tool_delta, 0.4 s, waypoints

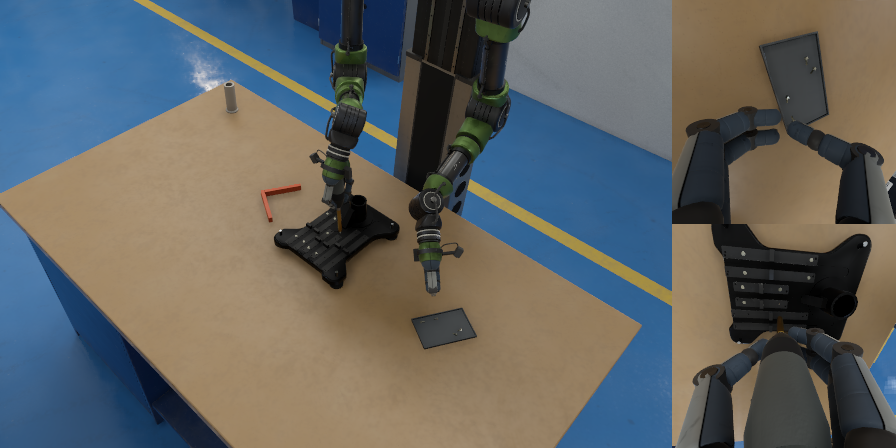R 25 1126 1208, 7 100 4, 56 -8 83, 19, tips 0 -23 144, 12 13 146, -12 13 147. L 278 1257 989, 15 91 -38, -12 -36 -92, 6, tips 0 12 129, 12 -11 131, -12 -11 131. Base. Camera 1330, 1 71 70, 100 -2 0

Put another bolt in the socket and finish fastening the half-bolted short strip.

R507504518502507501485t500523491i500484493m500478489 L507534548521494475501t500501501i500499500m500501500 B500500500
